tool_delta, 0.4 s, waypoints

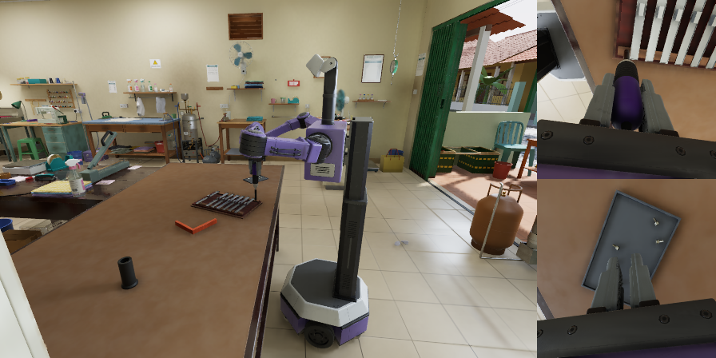R -84 522 1684, -11 94 -33, -95 -1 31, 14. L -70 403 1276, 0 100 1, -87 -1 50, 30. Base. Camera 581, 0 33 95, 100 0 0

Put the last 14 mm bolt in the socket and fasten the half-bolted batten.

R497495500488489543500 L500500460501499500470 B500500500
